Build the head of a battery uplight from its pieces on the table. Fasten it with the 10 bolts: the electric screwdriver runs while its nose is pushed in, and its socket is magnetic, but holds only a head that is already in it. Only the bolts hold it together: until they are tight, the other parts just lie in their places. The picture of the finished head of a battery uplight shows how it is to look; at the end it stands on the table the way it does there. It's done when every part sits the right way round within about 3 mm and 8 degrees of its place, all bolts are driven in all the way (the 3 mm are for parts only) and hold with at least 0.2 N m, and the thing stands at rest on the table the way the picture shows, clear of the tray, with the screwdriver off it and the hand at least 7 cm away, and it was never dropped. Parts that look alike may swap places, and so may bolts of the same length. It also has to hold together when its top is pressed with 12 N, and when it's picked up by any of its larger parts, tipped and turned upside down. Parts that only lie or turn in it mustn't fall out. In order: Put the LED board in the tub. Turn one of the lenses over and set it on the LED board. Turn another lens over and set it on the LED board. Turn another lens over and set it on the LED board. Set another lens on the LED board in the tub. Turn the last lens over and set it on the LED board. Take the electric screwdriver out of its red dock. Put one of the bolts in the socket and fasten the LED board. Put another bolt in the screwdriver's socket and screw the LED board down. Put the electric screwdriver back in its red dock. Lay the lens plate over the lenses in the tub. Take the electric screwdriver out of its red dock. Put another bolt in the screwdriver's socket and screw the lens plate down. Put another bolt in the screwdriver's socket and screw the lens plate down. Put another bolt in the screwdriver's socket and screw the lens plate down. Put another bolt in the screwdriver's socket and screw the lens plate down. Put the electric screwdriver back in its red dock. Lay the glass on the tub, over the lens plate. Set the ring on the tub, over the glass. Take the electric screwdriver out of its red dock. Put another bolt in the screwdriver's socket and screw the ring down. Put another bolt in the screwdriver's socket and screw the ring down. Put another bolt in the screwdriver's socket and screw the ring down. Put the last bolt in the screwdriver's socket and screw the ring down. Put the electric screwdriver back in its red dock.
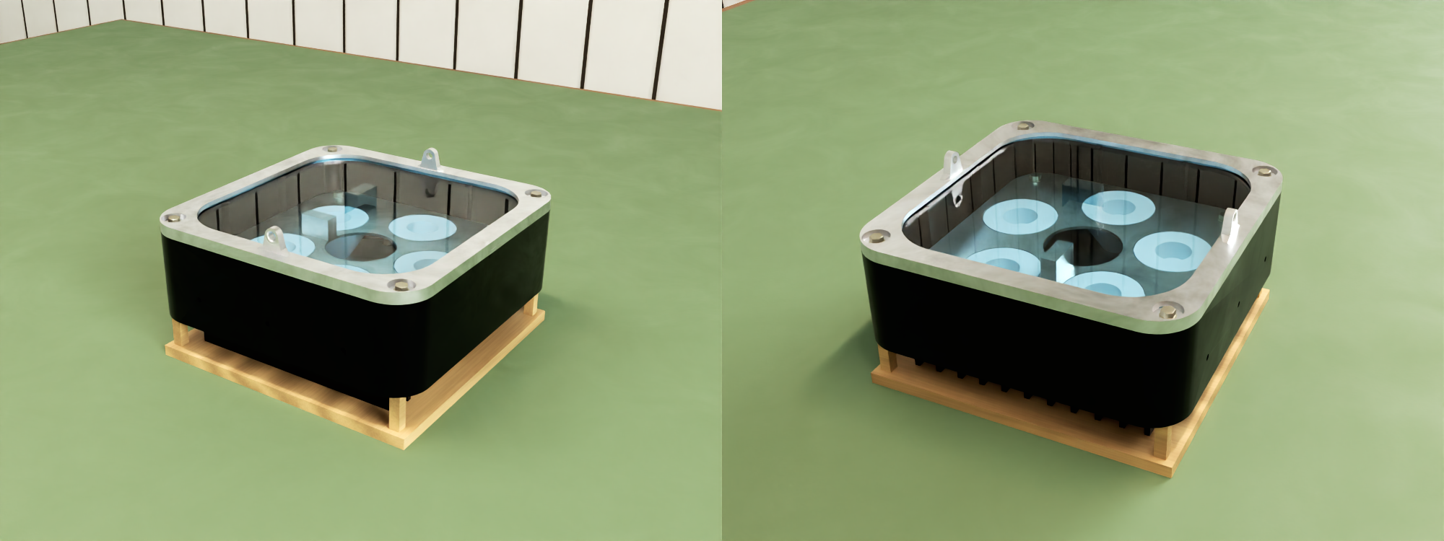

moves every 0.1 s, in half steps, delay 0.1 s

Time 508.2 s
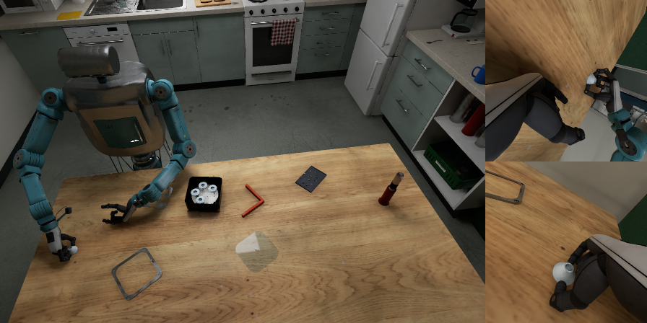C548 R308787380527596504512500401023t517521606i517572607m506545563e252730462 L340767414403478488516410540037t515489625i515417626m506457574e419752497

hold
R498508501
R498508500500500500500
R498506500
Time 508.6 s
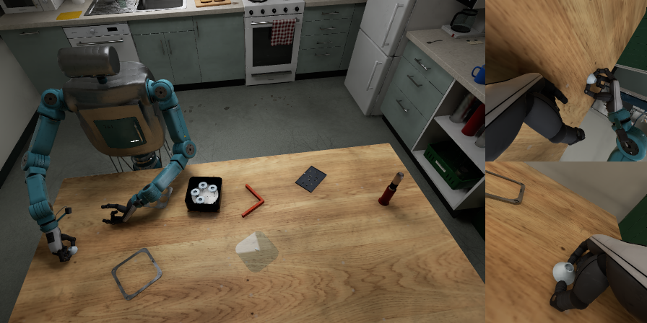C548 R308787380528596504512501401022t517522606i517572607m506545563e255735465 L340767414403478488516410540037t515489625i515417626m506457574e419752497

hold
R500502500
R500496502
R498488500
